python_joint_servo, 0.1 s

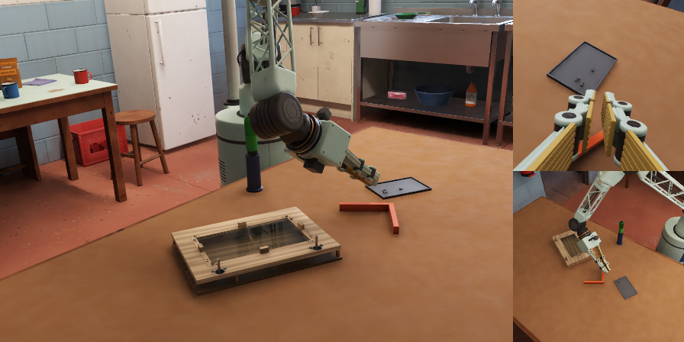R joints 106 49 99 45 73 17, 74 -705 85, 77 22 -60, 39 -91 16, 11. Torso joints 5. Base. Camera -535 -1809 574, 26 90 -35, 95 -30 -5
arm.servo_j([1.843, 0.857, 1.729, 0.789, 1.270, 0.290])
arm.gripper.move(0.011)
torso.move(0.005)
base.move(0.000, 0.000, 0.000)

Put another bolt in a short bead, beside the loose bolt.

arm.servo_j([1.821, 0.888, 1.781, 0.876, 1.303, 0.293])
